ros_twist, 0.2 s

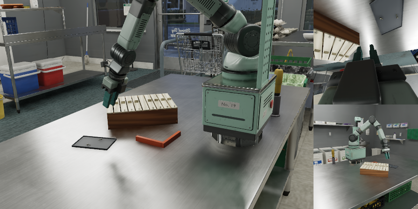R 461 221 138, 41 -2 -91, 5 100 0, 24. Camera -332 1118 513, 51 -80 -31, -85 -53 -3

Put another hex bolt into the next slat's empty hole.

twist: {linear: {x: -0.016, y: 0.091, z: -0.023}, angular: {x: 0.04, y: -0.55, z: 0.79}}
gripper: {position: 0.024}
